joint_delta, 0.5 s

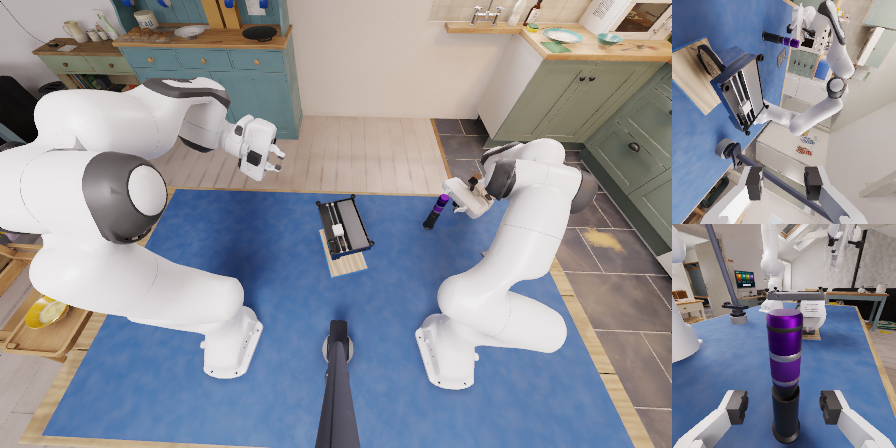R joints -20 52 -10 88 47 123 -157, 541 -441 137, -45 89 -3, 89 45 -2, 62. L joints -4 -6 -1 131 62 94 -25, 489 209 379, -24 -91 -34, 16 -39 91, 35. Camera -89 3 901, 55 2 -83, 4 -100 0

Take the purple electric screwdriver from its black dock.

R504497509523502492487500 L500500500500500501500500
